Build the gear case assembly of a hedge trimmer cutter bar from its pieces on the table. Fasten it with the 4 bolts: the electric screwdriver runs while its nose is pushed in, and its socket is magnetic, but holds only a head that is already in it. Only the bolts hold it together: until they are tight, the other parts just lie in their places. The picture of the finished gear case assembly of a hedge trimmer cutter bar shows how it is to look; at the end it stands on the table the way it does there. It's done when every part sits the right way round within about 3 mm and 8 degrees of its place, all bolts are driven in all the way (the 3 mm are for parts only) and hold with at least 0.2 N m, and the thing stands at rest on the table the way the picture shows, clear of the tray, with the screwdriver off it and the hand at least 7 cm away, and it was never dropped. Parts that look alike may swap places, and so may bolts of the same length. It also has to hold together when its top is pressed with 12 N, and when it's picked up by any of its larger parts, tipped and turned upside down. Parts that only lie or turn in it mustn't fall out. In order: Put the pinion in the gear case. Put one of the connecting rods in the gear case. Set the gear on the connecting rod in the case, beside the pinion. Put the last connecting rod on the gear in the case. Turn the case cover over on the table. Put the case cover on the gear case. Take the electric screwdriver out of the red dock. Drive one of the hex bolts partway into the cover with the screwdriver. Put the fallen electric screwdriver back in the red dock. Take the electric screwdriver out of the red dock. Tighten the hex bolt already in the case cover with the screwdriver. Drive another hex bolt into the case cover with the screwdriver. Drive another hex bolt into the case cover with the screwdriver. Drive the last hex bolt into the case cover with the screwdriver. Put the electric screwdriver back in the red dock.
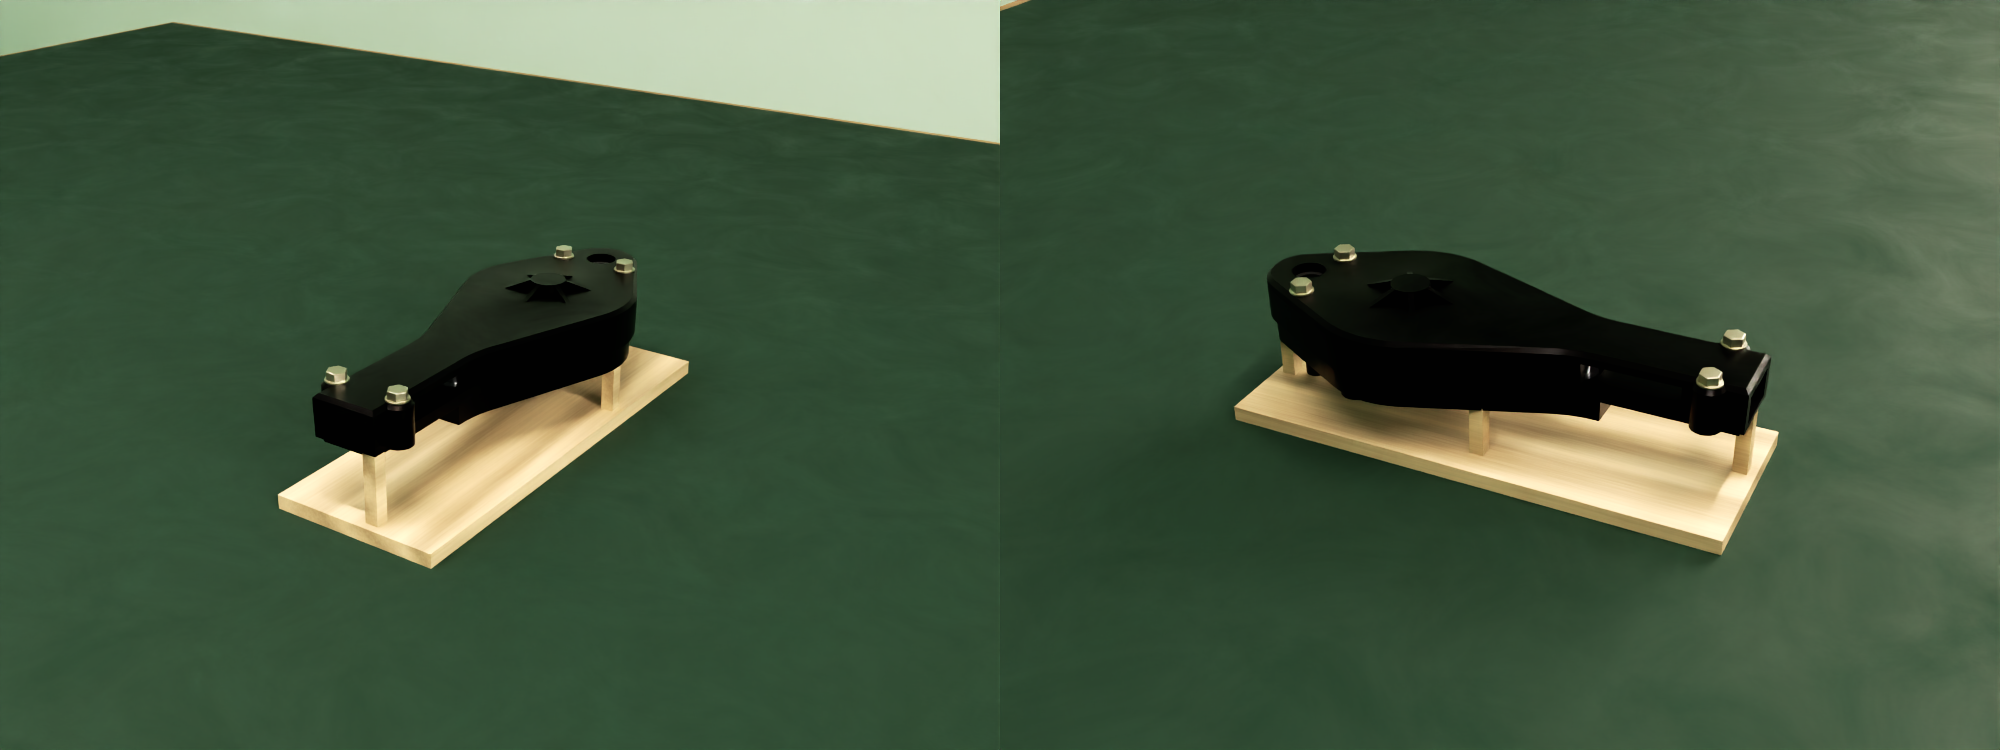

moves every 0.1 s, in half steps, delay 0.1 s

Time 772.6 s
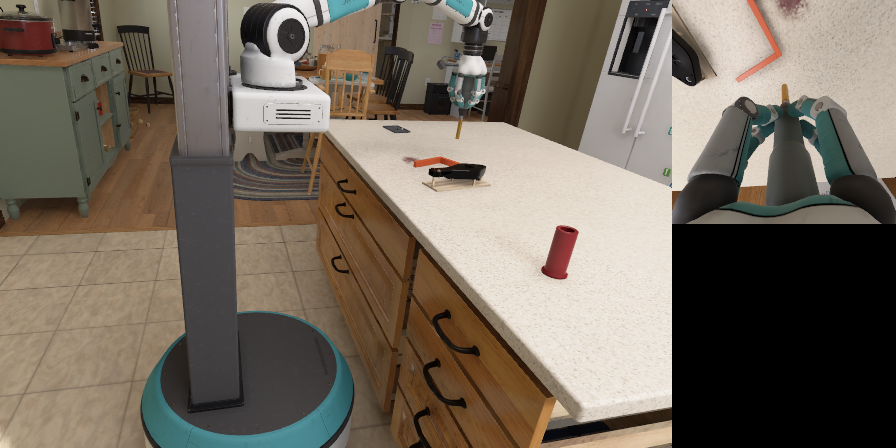C524 R607556635502600502572497569026t500484645i519494645m514520646r487518645l484495645e528476568

Rt499521486 B500569499
Rt499521486 B500568499
Rt499521486 B500568499
Rt499521486 B500567500
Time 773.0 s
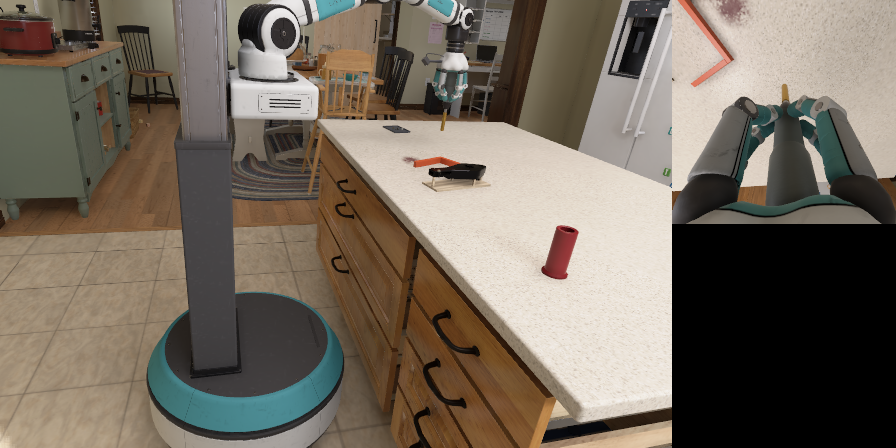C524 R600556663502600502572497569026t500484645i519494645m514520646r487518645l484495645e521476597

Rt499521486m474464460 B500566500
Rt499521486i462521462l526512481 B500564499
Rt499521486 B501563499
Rt499521486 B501561499
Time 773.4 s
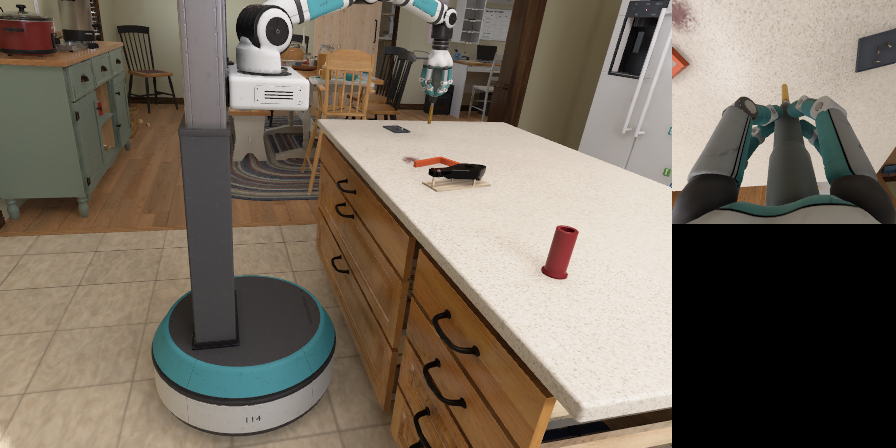C524 R594556691502600502572497569026t500484645i519494645m514520646r487518645l484495645e515476625

Rt499521486 B500559499
Rt499521486 B499556499
Rt499521486 B500554500
Rt499521486m474463460 B500551500
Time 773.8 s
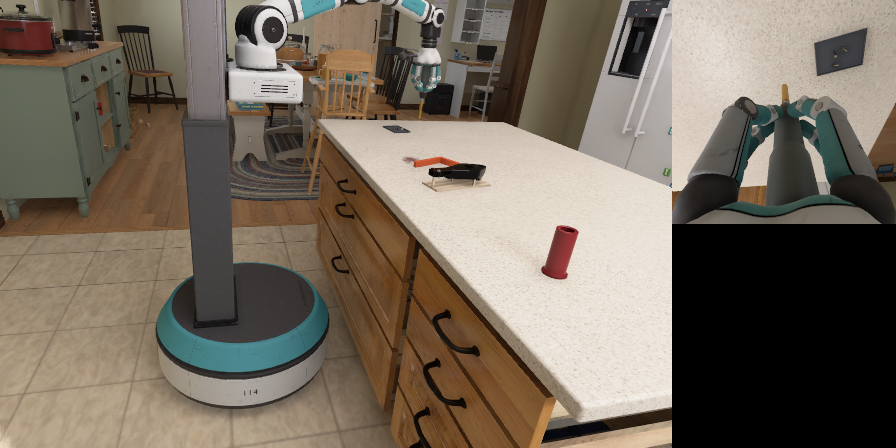C524 R588556715502600502572497569026t500484645i519494645m514520646r487518645l484495645e509476649

Rt499521486 B500548499
Rt499521486 B500544499
Rt499521486 B500541500
Rt499521486 B500537500
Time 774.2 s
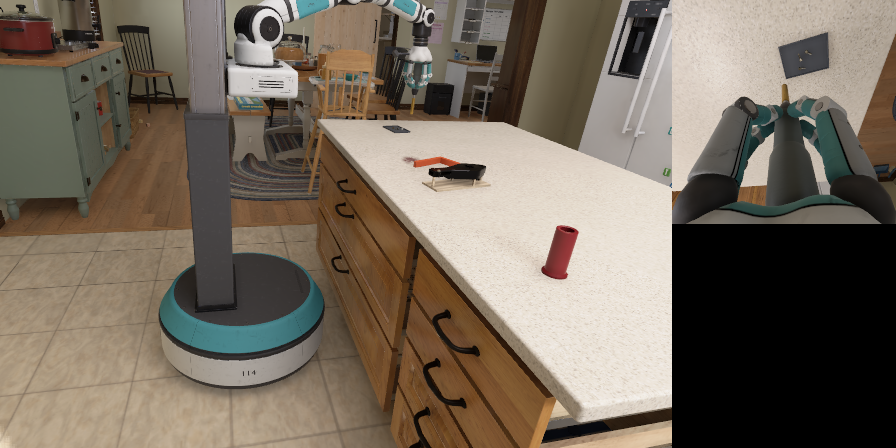C524 R584556734502600502572497569026t500484645i519494645m514520646r487518645l484495645e505476668

Rt499521486 B500533500
Rt499521487 B500530500
Rt499521487 B500526499
Rt499520487r531471465l526513482 B500521499
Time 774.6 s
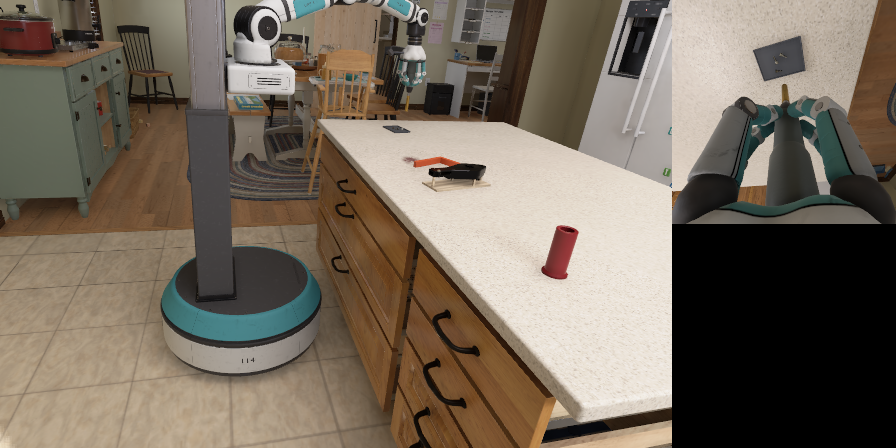C524 R581556747502600502573497569026t500484645i519494645m514520646r487518645l484495645e502476681

Rt499521487 B500516500
Rt499521487 B500512500
Rt499521486 B500508500
Rt499521486l526512481 B500504500
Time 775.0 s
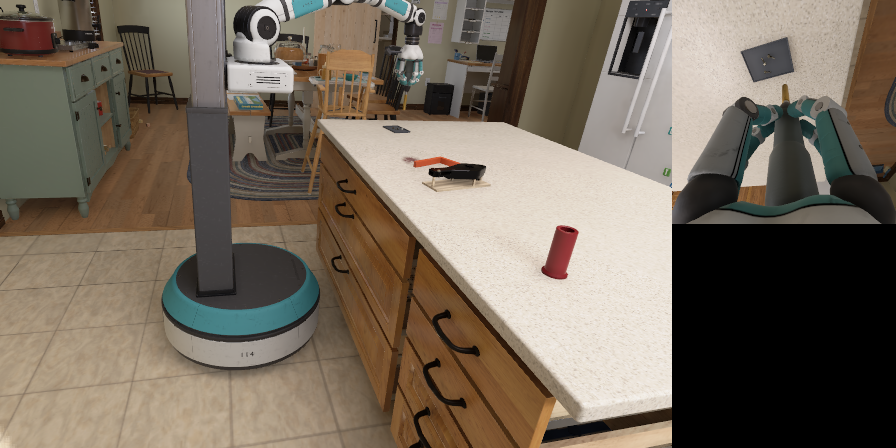C524 R580556752502600502573497569026t500484645i519494645m514520646r487518645l484495646e500476686

Rt499521486
Rt499521486
Rt499521486
Rt499521486
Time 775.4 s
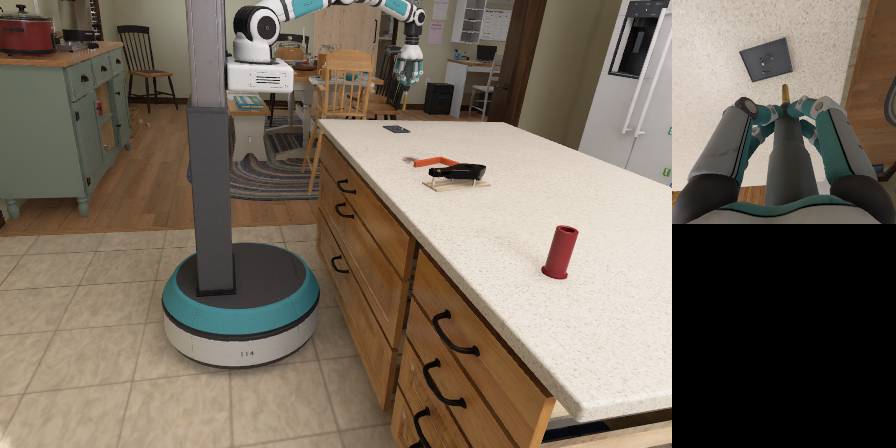C524 R580556752502600502573497569026t500484645i519494645m514519646r487518645l484495646e500476687

Rt499520486
Rt499520486
Rt499520486
Rt499520486
Rt499520487
Rt499520487
Rt499520487
R498498494t499520487
R497504488t499520487
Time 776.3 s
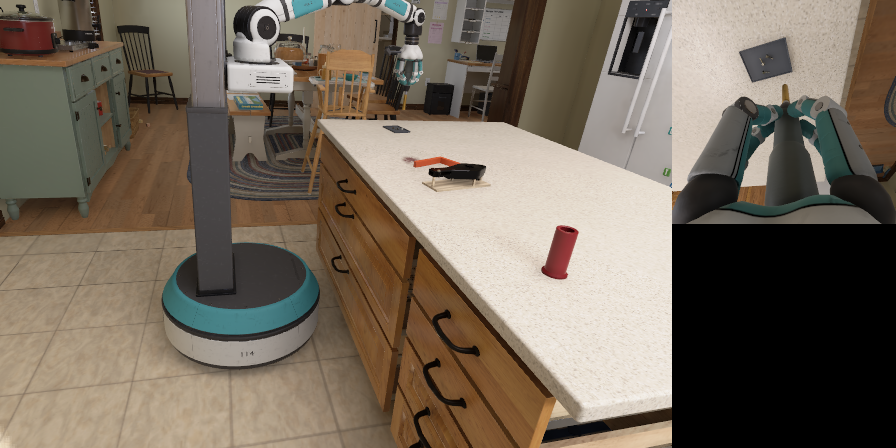C524 R579556752502600502573497569026t500484645i519494645m514519646r487518645l484495646e500476687

R499514480t499520487
R500522470t499520487
R500528464500498500500t499520487
R500528466t499520487
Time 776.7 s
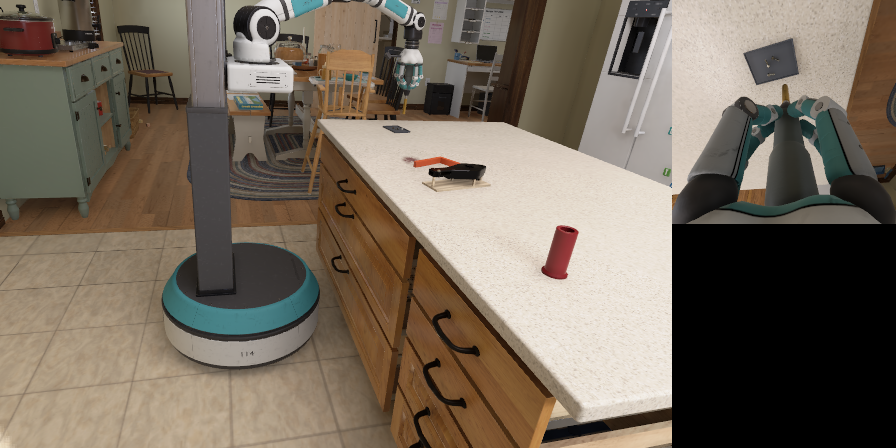C524 R580562747502600502572497569026t500484645i519494645m514519646r487518645l484495646e501473684

R499522474500498498500t499520487
R497516480t499520487m473464459
R495506488t499520487
R498498494t499520487
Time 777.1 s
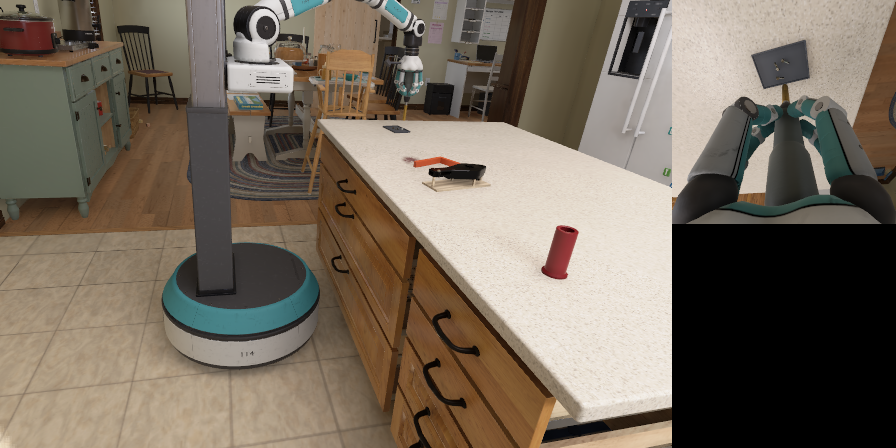C524 R580566743503600502572497570026t500484645i519494645m514520646r487518645l484495646e501471683

Rt499520487
Rt499520487i462522462
Rt499520487
Rt499520487
Rt499520487
Rt499520487
Rt499520487
Rt499520488l525512482
Rt499520488
Rt499520487
Rt499520487
Rt499520487
Rt499520487
Rt499520487
Rt499520487
Rt499520487
Rt499520487
Rt499520487
Rt499520487
Rt499520487
Rt499520487
Rt499520487
Rt499519487
Rt499519487
Rt499519487
Rt499519487
Rt499519488r531472465
Rt499519488
Rt499519488
Rt499519488
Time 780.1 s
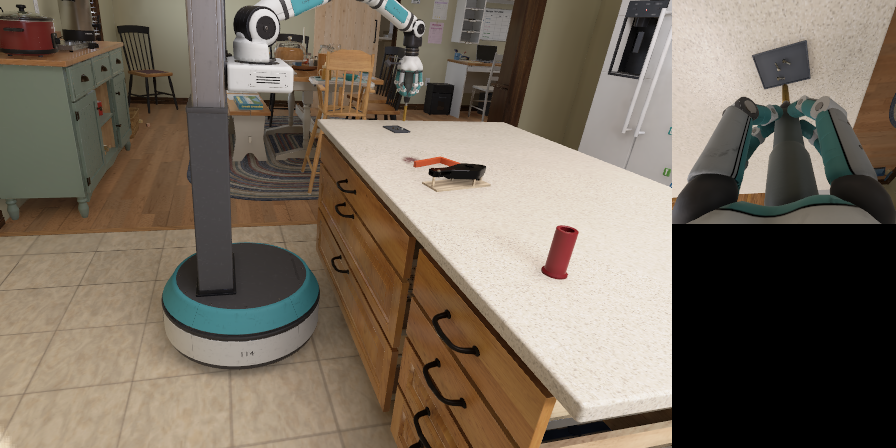C524 R580566743503600502572497570026t500484645i520494645m514520646r487518645l484495646e501471683

Rt499519488
Rt498519488
Rt498519488
Rt498519488
Rt498519488
Rt498519488
Rt498519488i463522462
Rt498519488
Rt498519488
Rt498519488
Rt498519488
Rt498519488
Rt498519488
Rt498519488
Rt498519488
R498498496t498519488
R493504490502500500500t498519488
R491512484t498519488
R493518480502500498500t498519488l524513483
R493522478t498519488
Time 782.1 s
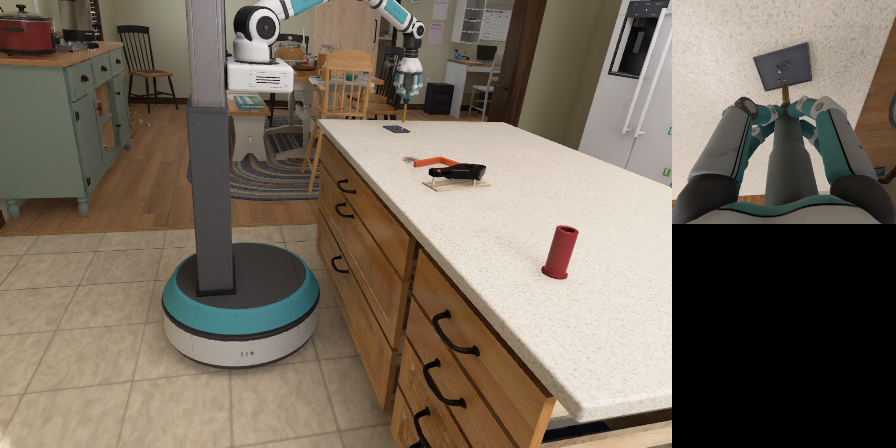C524 R579569741503600502572496570026t500484645i520494645m514520646r487518645l484495646e500469682

R493516484t498519488
R496506492t498519488
R498502498t498519488
R498504498t498519488
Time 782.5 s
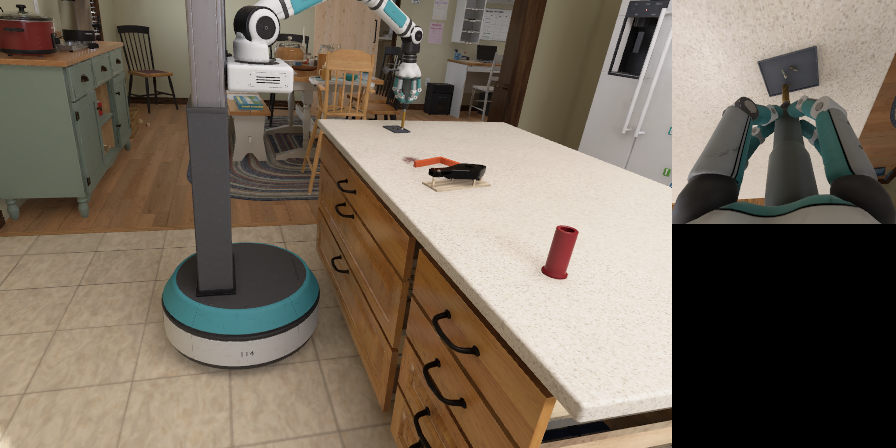C524 R578573738503600503572496570026t500484645i520494645m514520646r487518645l484495646e500469681

R498504498t498519488
R500502498t498519488
R500500496t498519488
R500500496502506500500t498519489
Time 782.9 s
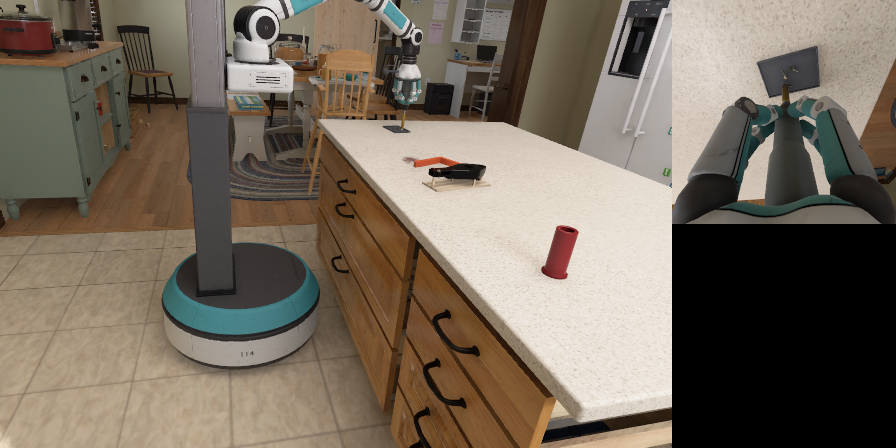C524 R578574738503600503572496570026t500484645i520494645m514520646r487518645l484495646e501469681

R498500496500520500500t498519489
R498500496500536500500t498519488
R496500496500556500500t498519488
R498498494500570500500t498519488l524512483
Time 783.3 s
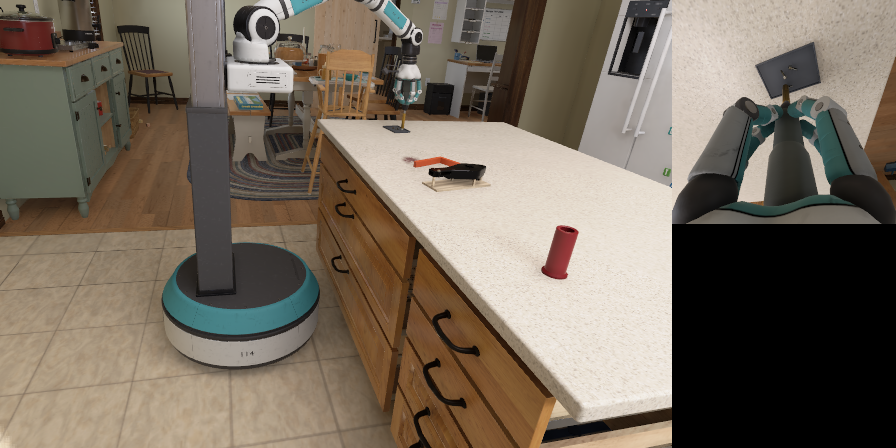C524 R578574738504600502584496554026t500484645i519494645m514520646r487518645l484495646e501469681

R498498494500574502500t498519488
R498498494500574502500t498519488
R496498494498576500500t498519488
R496498496498576498500t498519488
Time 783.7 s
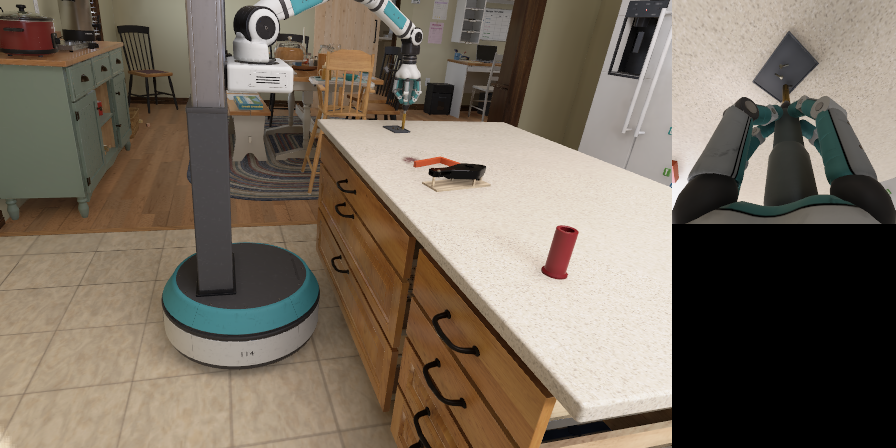C524 R578574737503600500600497501026t500484645i520494645m514520646r487518645l484495646e501470682

R498498496500574498500t498519488
R498498494500568498500t498519488i463522463
R498498494500550500500t498519488
R498496496500532500500t498519488
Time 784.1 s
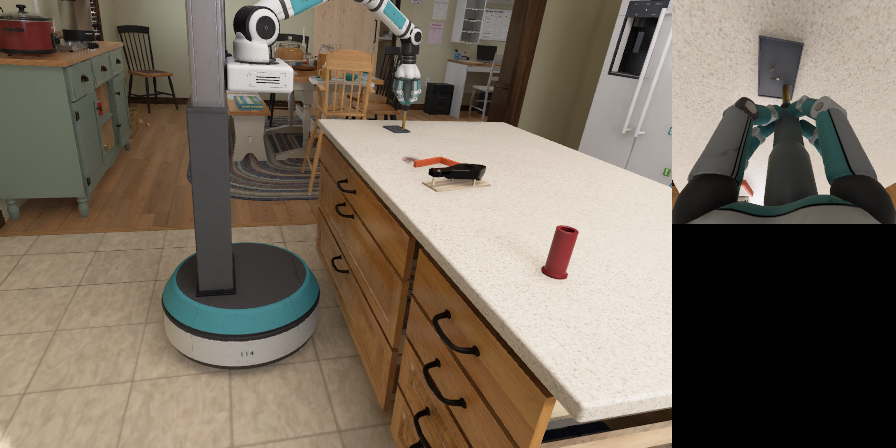C524 R577574737503600498587496451026t500484645i520494645m514520646r487518645l484495646e501470682

R500492498500516500500t498519488
R500486498t498519488
R500478498t498519488
R498474498t498519488
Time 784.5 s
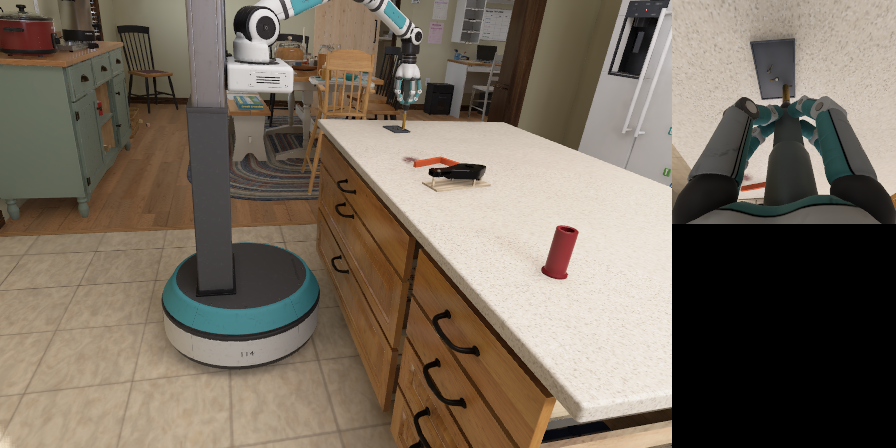C524 R578573737503600497581496442026t500484645i520494645m514520646r487518645l484495646e500469682

R498482498t498519488
Rt498519488
Rt498519488
Rt498519488
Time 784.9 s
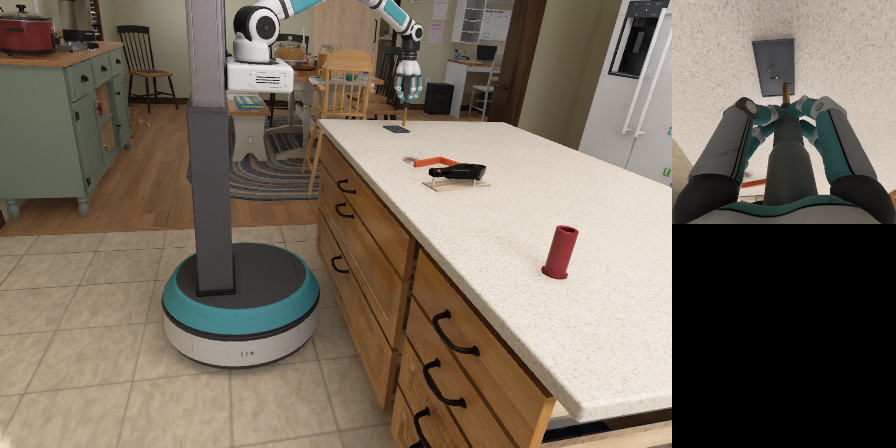C524 R578570737503600497581496442026t500484645i520494645m514520646r487518645l484495646e500469682

R498494498t498519488
Rt498519488
Rt498519488
Rt498519488
Rt498519488
Rt498519488
Rt498519488
R498490498t498519488
R498478498500500498500t498519488
R492474496492486494500t498519488
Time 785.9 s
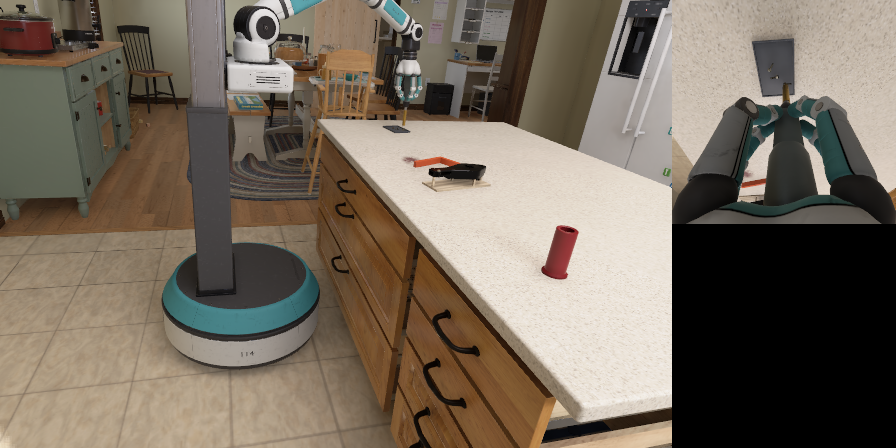C524 R578569737503600497581496442026t500484645i520494645m514520646r487518645l484495646e500468681

R484480493479464487500t498519488
R476490493469450484500t498519488r532472465
R472494494463444484500t498519488
R471498492459440486500t499519488m472464459
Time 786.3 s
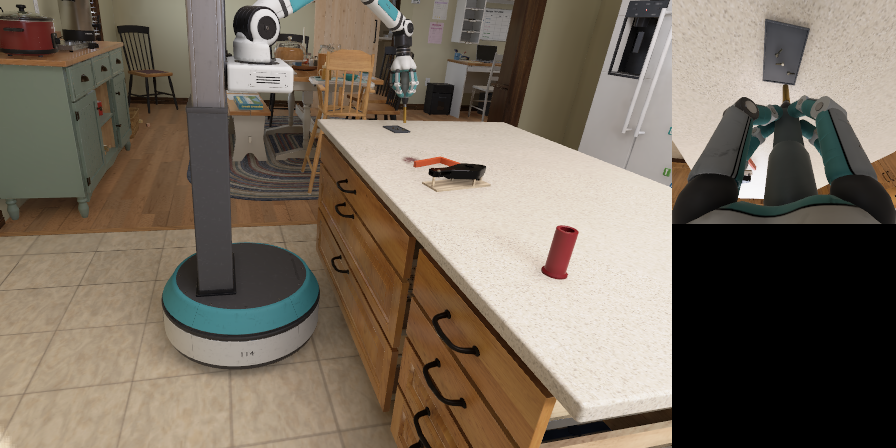C524 R574567735517596480594478475026t500484645i520494645m514520646r487518645l484495646e494464685

R473500489457438486500t499519488
R475498489457438488500t499519488
R473498489455436490500t499519488
R471498490451436491500t499519488
